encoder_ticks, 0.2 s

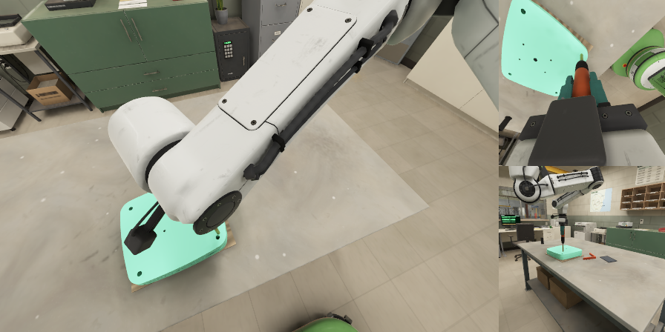R joints 22 108 -105 138 92 -66 153, 648 217 1012, -1 1 -100, -65 -76 0, 30. Torso joints 460. Base. Head -20 56. Camera 509 171 1369, 52 -19 -83, -34 -94 0
2303,3276,851,3616,3089,1292,3788,30,460,0,0,2048,1822,2686

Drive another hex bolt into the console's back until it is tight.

2288,3260,832,3617,3062,1294,3809,1,460,0,0,2048,1823,2686
